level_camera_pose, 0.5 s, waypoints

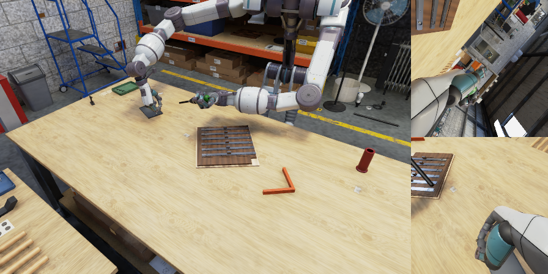R -286 778 1350, 46 76 45, -15 57 -81, 0, tips 24 50 133, 28 65 135, 9 55 84. L -48 549 1113, -43 -86 -26, 36 -43 82, 0, tips 85 -117 98, 32 -63 104, 7 -55 95. Base. Camera 844, -2 60 80, 100 3 0
R429694588546576545485557419000t500500500i500500500m500500500 L488637528457414474536457582000t500500500i500500500m500500500 B500500500

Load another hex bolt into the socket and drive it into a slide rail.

R431693586557572541466566433000t501502499i500498500 L488637528457414473537456582000t498499500i500501496m500499497
